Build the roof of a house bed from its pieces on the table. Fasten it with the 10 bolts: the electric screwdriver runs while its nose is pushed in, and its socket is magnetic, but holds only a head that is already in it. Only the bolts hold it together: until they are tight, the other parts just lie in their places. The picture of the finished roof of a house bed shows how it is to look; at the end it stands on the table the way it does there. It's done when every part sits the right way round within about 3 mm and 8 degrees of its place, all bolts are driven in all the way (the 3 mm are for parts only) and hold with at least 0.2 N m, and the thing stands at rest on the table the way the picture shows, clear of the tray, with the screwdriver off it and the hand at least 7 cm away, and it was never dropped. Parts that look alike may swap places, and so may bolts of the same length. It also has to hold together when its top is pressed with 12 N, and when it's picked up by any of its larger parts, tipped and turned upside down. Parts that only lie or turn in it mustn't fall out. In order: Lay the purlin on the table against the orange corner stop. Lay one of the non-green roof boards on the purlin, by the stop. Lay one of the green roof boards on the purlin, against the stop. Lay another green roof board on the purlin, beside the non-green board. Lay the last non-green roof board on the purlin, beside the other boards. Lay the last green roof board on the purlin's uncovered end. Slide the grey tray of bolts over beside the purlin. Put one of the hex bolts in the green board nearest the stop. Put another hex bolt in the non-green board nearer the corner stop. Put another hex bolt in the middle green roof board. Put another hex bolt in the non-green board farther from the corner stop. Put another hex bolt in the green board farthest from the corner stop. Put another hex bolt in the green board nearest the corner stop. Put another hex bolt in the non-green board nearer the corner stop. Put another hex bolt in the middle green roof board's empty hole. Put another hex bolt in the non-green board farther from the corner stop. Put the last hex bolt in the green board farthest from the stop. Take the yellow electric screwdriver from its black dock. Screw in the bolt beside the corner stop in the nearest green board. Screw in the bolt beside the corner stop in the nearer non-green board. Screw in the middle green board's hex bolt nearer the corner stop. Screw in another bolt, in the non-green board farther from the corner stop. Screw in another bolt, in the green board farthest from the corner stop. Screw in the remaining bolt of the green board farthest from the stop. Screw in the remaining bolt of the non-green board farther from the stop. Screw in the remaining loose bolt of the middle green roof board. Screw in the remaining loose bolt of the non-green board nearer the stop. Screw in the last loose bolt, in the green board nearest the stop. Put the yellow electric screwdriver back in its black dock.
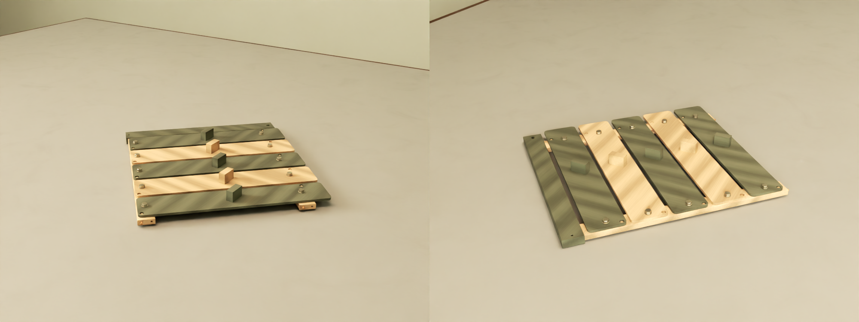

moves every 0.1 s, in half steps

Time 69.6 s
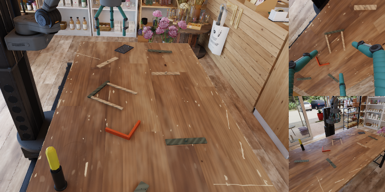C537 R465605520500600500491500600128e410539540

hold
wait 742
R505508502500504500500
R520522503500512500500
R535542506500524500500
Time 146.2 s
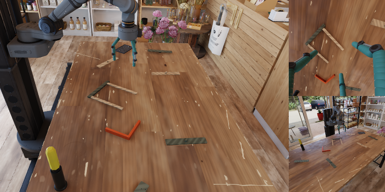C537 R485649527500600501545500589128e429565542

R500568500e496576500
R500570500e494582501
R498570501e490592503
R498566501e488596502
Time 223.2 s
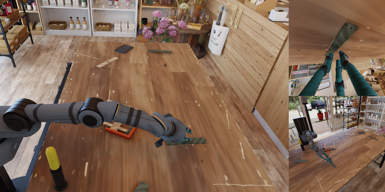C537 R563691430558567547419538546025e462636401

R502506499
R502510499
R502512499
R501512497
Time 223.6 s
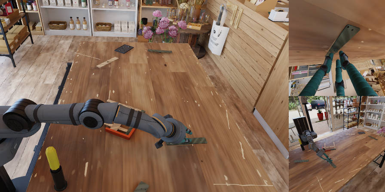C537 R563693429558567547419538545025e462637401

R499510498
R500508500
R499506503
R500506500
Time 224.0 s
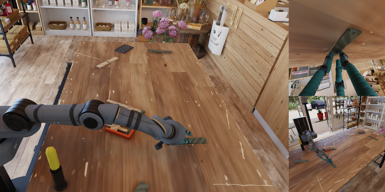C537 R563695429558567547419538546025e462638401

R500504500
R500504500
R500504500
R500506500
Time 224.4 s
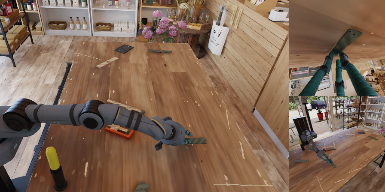C537 R563695429558566547420538546025e462639401

R500500500
hold
hold
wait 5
R500502500500500500483
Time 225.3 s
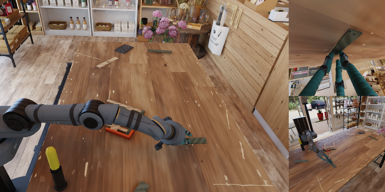C537 R563695429558567547419538546025e462638401

R500504500
hold
R501502502
R501492502
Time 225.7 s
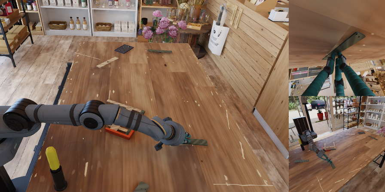C537 R563696429558567547419538546011e462639401

R502480499500500500496
R502472499
R501472497
R500480500
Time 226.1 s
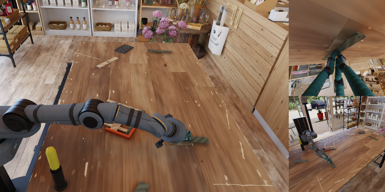C537 R563690429558567547420538546010e462637400

R498492501
hold
hold
R500500500
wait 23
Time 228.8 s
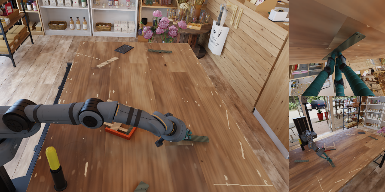C537 R563689429558567547419538546010e462636400

hold
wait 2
R498492501
R492478502499500503500
R481464506499506507500
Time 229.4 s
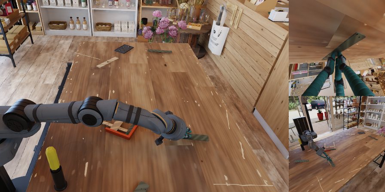C537 R562686429557567547419537546010e462634401

R463456516499520514500
R447464524496534523500
R437482530493544529500
R434498529491550530500
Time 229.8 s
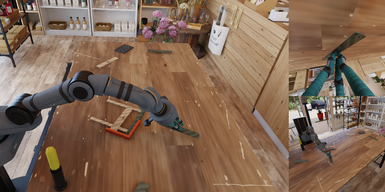C537 R551680435556577530430525566010e453615413

R430504531492554527500
R427504533490558524500
R429502532490560519500
R430500531489560513500
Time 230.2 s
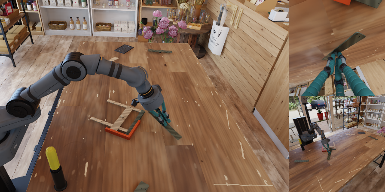C537 R535680442550586503460520589010e442606431

R430502530487560509500
R428502531485562506500
R429502528485562501500
R430500527484560495500
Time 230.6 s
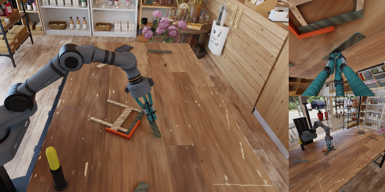C537 R519681449543587474502528596010e433606449

R430498531484560491500
R430498534482560487500
R430500534481558483500
R430504531480554479500
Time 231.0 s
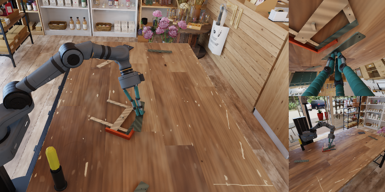C537 R504680456535578447545535582010e428612466

R432510530479550478500
R443520525481542478500
R463532516487528484500
R480540509492516490500
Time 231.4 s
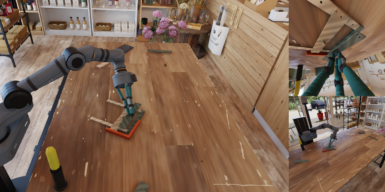C537 R493685461528566430570536562010e426623478

R492538502497508495500
R497528499e499524507
R500516500
R501510502
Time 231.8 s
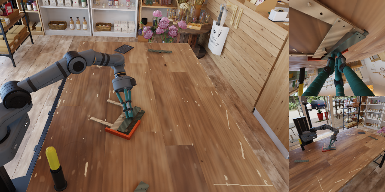C537 R493691461528565429572535560010e426629479

R501508502
hold
R500502500
R500502500
hold
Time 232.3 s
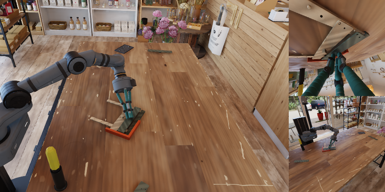C537 R493692461528565429572535560010e426629480

hold
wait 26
R500500500498500501500
R499502498496498502500
R501504497
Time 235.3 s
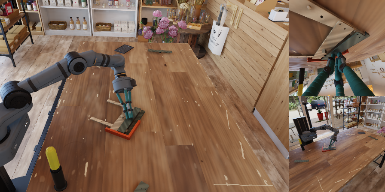C537 R493692461528564429571536560010e426630480

hold
R501502502
hold
R498502501
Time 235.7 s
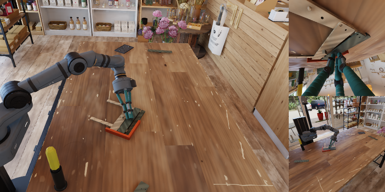C537 R493693461528564429571537560010e426630480

R498502501
R498502501
R500504500
R500504500
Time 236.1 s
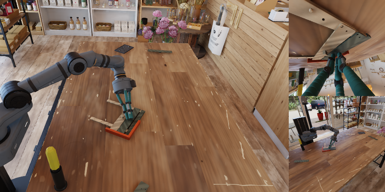C537 R493693461528564429571537560010e426630480

R500504500
R500504500
hold
R500504500
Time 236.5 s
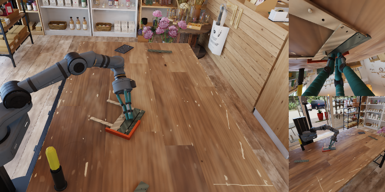C537 R493694461528564429571537561010e426630480

R500500500
hold
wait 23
R500500500500500500514
R500498500500500500512
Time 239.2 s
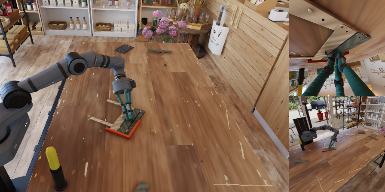C537 R493694461528564429571537560014e426630480

hold
hold
R500500500
hold
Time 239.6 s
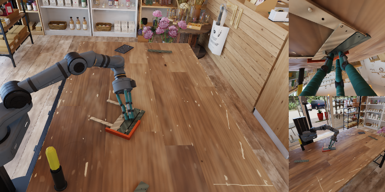C537 R493693461528564429571537560022e426630480

hold
hold
hold
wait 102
R498496501
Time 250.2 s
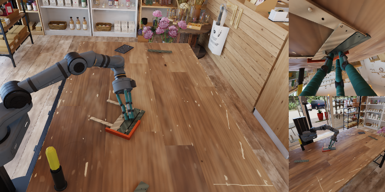C537 R493693461528564429571537560022e426630480

R498482501
R497466499500498500500
R499452498
R501448497
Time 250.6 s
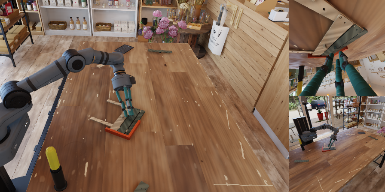C537 R492686461529564429570537561022e425626479

R502460499
R502476499
R502488499
hold
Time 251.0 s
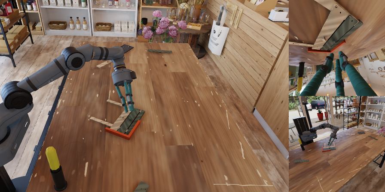C537 R493680461528564429570537561022e425623478

hold
hold
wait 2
R502500499
R508496489498500501500
